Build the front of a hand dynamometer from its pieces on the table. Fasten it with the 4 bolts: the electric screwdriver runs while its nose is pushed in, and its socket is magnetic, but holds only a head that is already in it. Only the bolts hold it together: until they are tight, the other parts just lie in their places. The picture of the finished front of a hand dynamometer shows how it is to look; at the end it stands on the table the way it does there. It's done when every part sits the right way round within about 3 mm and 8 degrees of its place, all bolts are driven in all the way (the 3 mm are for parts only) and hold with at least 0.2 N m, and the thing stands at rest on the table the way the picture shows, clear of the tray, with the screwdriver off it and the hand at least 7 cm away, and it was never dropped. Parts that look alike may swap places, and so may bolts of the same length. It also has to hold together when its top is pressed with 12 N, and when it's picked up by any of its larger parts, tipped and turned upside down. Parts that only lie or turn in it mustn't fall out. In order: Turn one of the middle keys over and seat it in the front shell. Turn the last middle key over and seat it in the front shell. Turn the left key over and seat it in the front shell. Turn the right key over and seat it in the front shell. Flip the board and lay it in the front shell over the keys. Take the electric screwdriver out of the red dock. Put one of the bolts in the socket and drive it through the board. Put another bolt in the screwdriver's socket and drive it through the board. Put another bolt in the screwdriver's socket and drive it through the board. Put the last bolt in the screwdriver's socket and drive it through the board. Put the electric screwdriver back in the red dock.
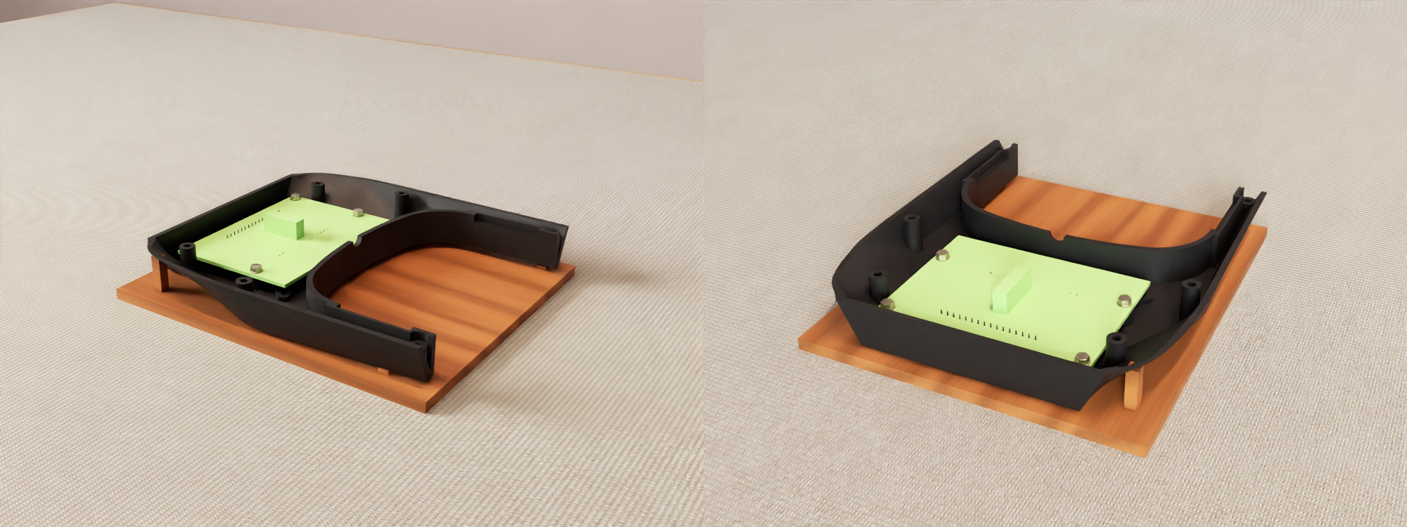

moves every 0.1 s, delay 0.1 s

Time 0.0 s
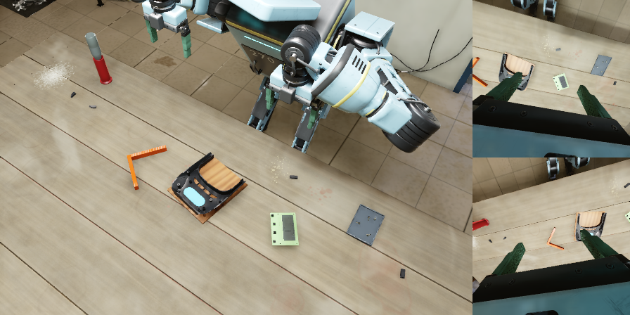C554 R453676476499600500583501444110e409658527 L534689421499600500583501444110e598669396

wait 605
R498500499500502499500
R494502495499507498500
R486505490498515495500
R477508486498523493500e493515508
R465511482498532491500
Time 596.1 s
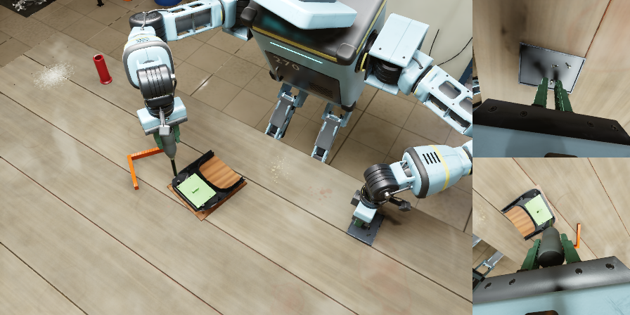C554 R454707414500600500411500455037e437671487 L590763384499600501446500416014e663690403

hold
L500500500500501500503
hold
L500500500500500500496
hold
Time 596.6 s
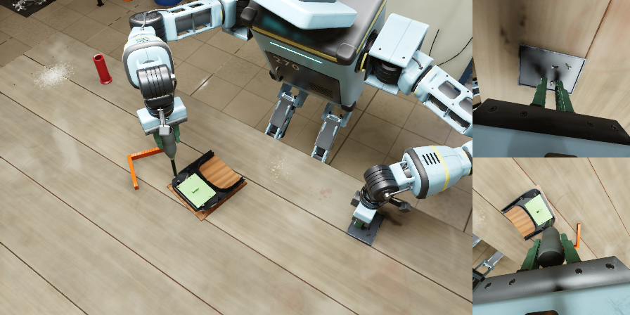C554 R454707414500600500411500455037e437671487 L590764384499600501445500416017e663690403

hold
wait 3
L500500500500500500503
hold
L500500500500500500496
L500501500
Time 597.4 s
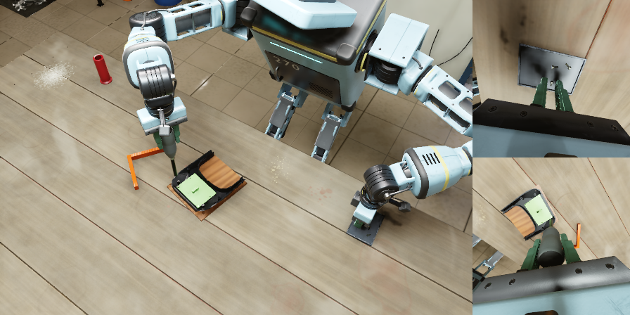C554 R454707414500600500411500455037e437671487 L590764384499600501446500416016e663690403

hold
L500502500
L500503500
hold
L501501500
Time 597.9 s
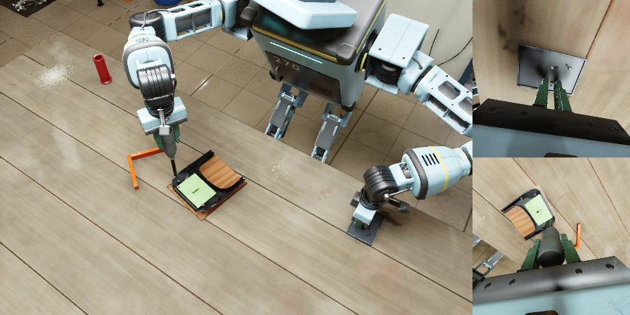C554 R454707414500600500411500455037e437671487 L590765384499600501446500416012e663690402

hold
hold
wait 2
L500500500500500500497
L500500500500500500509
L500500500500500500497
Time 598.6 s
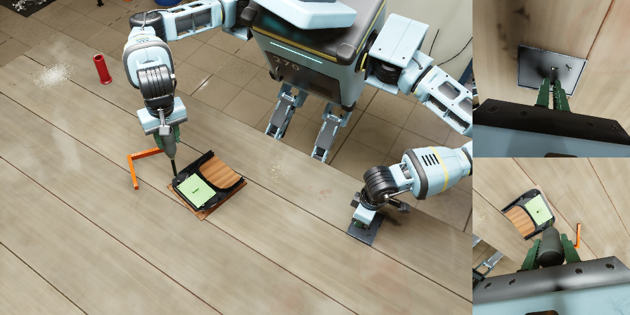C554 R454707414500600500411500455037e437671487 L590765384499600501446500416010e663690403

L500500500500500500497
L500500501500500500497
hold
L500500500
L500500500500500500509
L500500500
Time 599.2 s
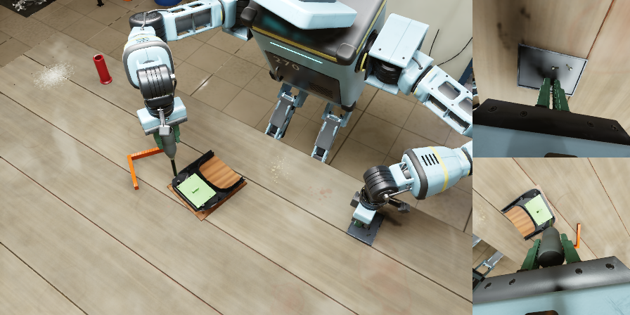C554 R454707414500600500411500455037e437671487 L590765384499600501446500416007e663691403

L500500500500500500509
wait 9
L501500499
L502500499
L504499498
L505499497
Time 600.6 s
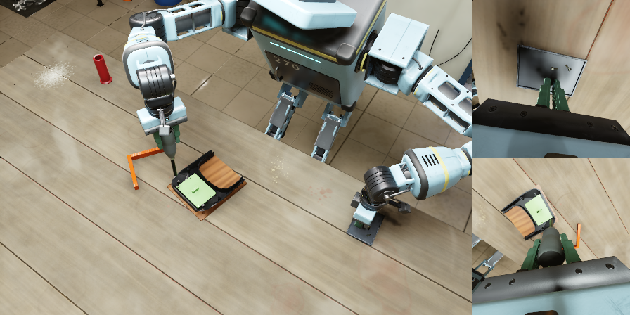C554 R454707414500600500411500455037e437671487 L591765384499600501446500416006e663690403

L504500498
L502501499
hold
hold
hold
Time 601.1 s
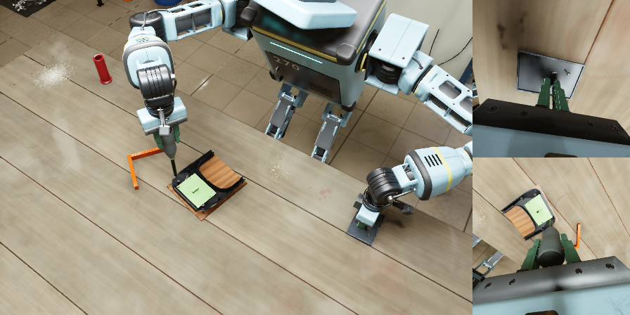C554 R454707414500600500411500455037e437671487 L592765383499600501446500416006e664690403

hold
hold
L500500500500500500514
L500500500500500500505
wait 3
L500499500
L500498500
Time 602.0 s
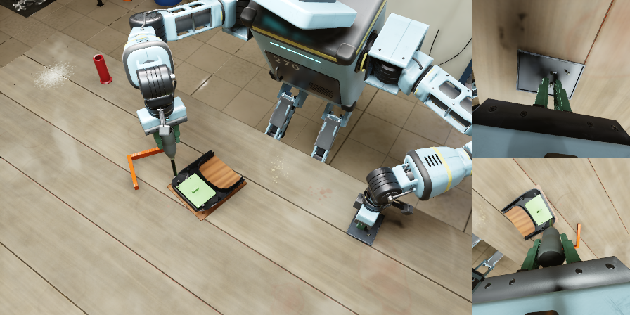C554 R454707414500600500411500455037e437671487 L592765383499600501446500416011e664690403

L500495500
L498494501500500500506
L496493503
L494494503
L495496503500500500497
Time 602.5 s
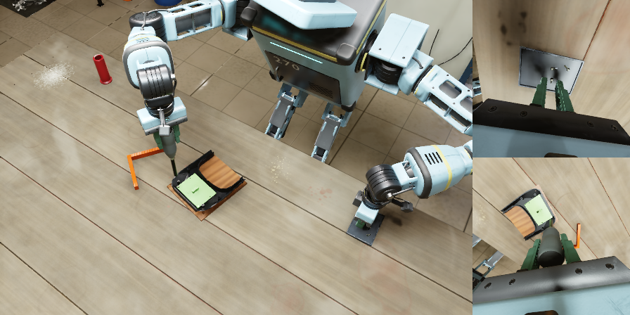C554 R454707414500600500411500455037e437671487 L591762383499600501446500416017e664690403

L496498502
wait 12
L500500501
hold
hold
hold
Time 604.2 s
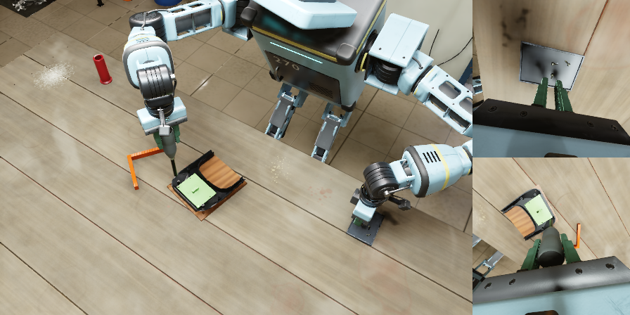C554 R454707414500600500411500455037e437671487 L589762384499600501446501416014e663690402

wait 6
L500501500500500500503
L500502500500499500500
L500504500500499500497
L500506501500499500500
L500507502500499500500
L500505501500499500497
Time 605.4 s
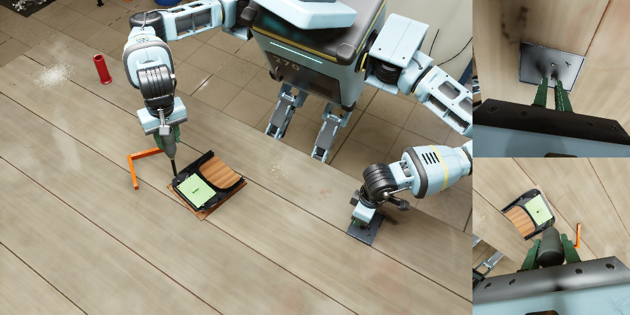C554 R454707414500600500411500455037e437671487 L589763384499600501447501415015e662690402

L500503500
L500501500500500500497
hold
hold
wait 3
L501501500500500500505
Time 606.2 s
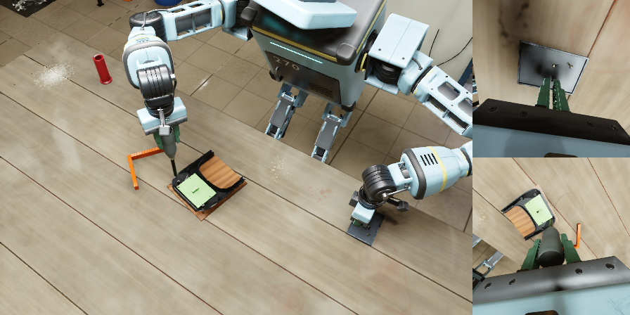C554 R454707414500600500411500455037e437671487 L589765385499600501447501415007e662691402

hold
L501502499500500500497
hold
L500500500
hold
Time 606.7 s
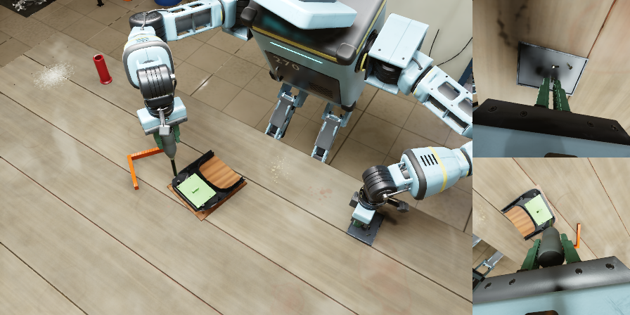C554 R454707414500600500411500455037e437671487 L590765384499600501447501415009e662691402

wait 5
L501500500500500500497
hold
L500500500500500500497
hold
hold
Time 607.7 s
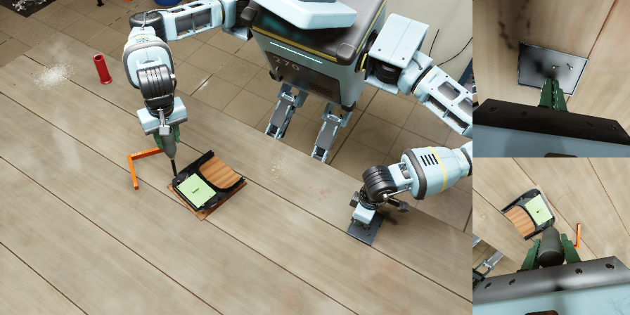C554 R454707414500600500411500455037e437671487 L590765384499600501447501415002e662691402

L500500500500500500506
hold
hold
hold
hold
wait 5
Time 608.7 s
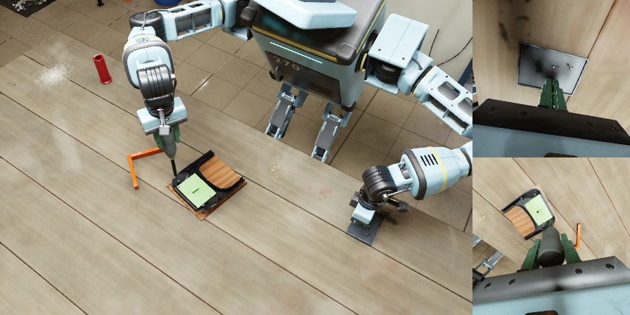C554 R454707414500600500411500455037e437671487 L590765384500600501447501415002e662691402

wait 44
L500499500
R501498499 L500497500
R502497499500500499500e501494500 L500493500
R503496498500500498500 L498490500499501501500
R504495498500500498500e502492499 L495487501499504502500
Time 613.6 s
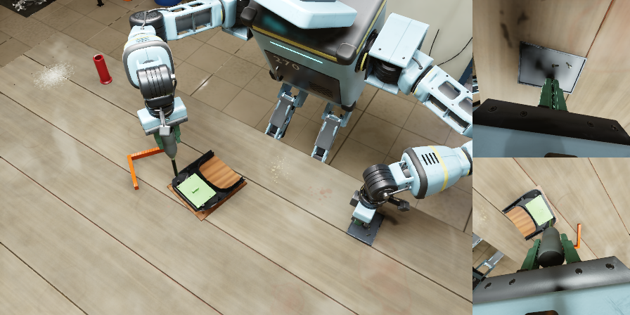C554 R454706413501600500411501455037e437670487 L590763384499600501447500415002e662690402

R506494497500500497500 L492484502498507502500
R506491496499500497500 L488482501496510503500
R506492496500500497500 L484484501495512505500
R506493496500500497500 L481485502495514505500
R507494496500500497500 L480485502494516505500
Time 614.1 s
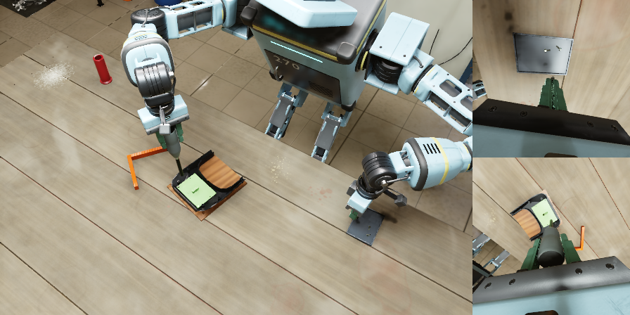C554 R457703411506600500411505455037e439668486 L583755385493600495434491426002e662689402

R507494496500500497500 L479486502493516506500
R508495495499500496500 L479487503492516506500
R508496495499500496500 L479488503492516505500
R508498495500500497500 L477490502492516504500
R509498494500500497500 L476493502491516504500
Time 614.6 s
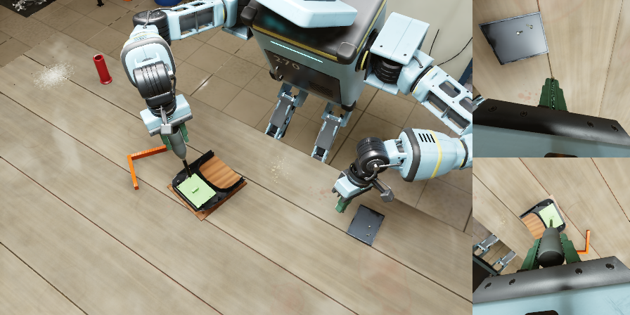C554 R461701409513599499411511455037e441668483 L572747386480597485416475451002e660689400

R508499494500500497500 L476496503491515504500
R508499496500500497500 L475498504490515503500
R509499496500500496500 L475499503490515503500
R508499495500500496500 L475499503490515503500
R508499494500500497500 L475499503489515503500
